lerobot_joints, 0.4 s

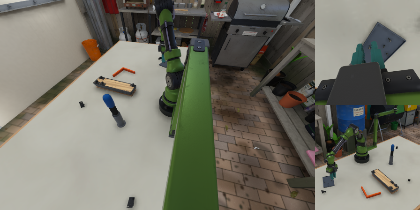R joints 54 37 -24 94 1 63 -120, 144 -435 66, 0 0 -100, 33 -94 0, 18. Camera -3 427 540, 14 -60 -78, -97 -23 0
{"j1.pos": 54.4, "j2.pos": 36.8, "j3.pos": -23.6, "j4.pos": 93.8, "j5.pos": 0.6, "j6.pos": 62.5, "j7.pos": -120.2, "grip.pos": 19}

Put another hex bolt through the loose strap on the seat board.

{"j1.pos": 54.1, "j2.pos": 38.2, "j3.pos": -25.6, "j4.pos": 94.1, "j5.pos": 3.5, "j6.pos": 60.8, "j7.pos": -121.6, "grip.pos": 19}
